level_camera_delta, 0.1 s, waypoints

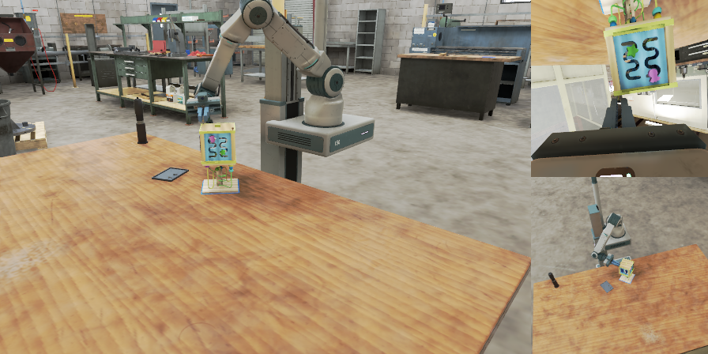R -199 254 1219, 9 18 -98, 99 -7 8, 6. Base. Camera 1231, 0 35 94, 100 0 0

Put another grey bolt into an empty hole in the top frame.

R501502500502500500499 B499500500
